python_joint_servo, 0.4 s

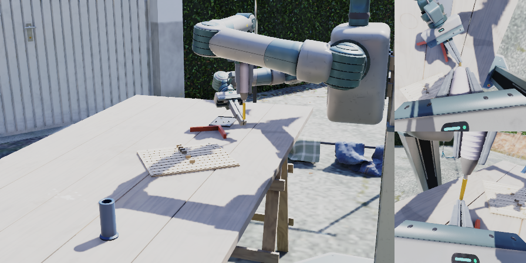R joints 58 47 -68 90 130 -90 88, 481 -170 68, -57 67 -47, 76 65 0, 2. L joints 98 -3 -85 95 -81 93 33, 473 -160 198, -1 -1 -100, -92 -40 1, 35. Torso joints 616. Base. Camera -41 1696 618, 34 -89 -29, -94 -35 -2
right.servo_j([1.015, 0.817, -1.179, 1.574, 2.276, -1.570, 1.534])
right.gripper.move(0.002)
left.servo_j([1.716, -0.061, -1.492, 1.662, -1.421, 1.620, 0.574])
left.gripper.move(0.035)
torso.move(0.616)
base.move(0.000, 0.000, 0.000)

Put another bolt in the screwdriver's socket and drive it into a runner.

right.servo_j([1.074, 0.840, -1.198, 1.670, 2.163, -1.533, 1.625])
right.gripper.move(0.000)
left.servo_j([1.717, -0.060, -1.494, 1.665, -1.423, 1.622, 0.575])
left.gripper.move(0.000)
